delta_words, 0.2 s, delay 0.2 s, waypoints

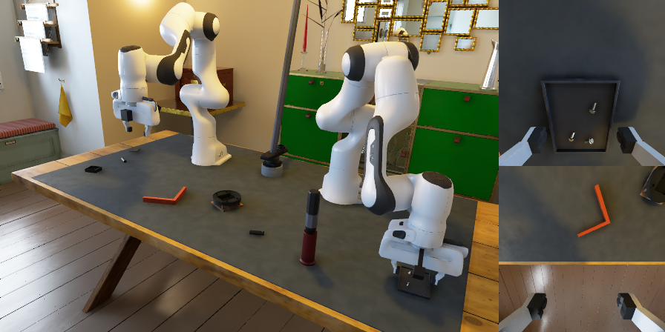R -391 342 1243, 0 100 0, 84 0 -55, 80. L 466 606 806, 0 100 -1, -90 0 44, 80. Camera 633, 1 35 94, 100 -3 0

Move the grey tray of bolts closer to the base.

R right 0 L down 4
